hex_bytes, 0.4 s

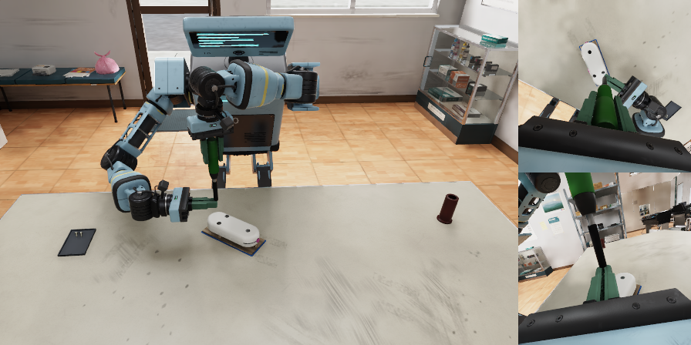R -133 650 856, 100 -1 6, 6 1 -100, 3. L -124 495 856, 0 100 -1, -92 0 -39, 30. Camera 785, 0 54 84, 100 0 0

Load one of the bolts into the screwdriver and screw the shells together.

7F88037FF800800800CFA800800800800800800FF7
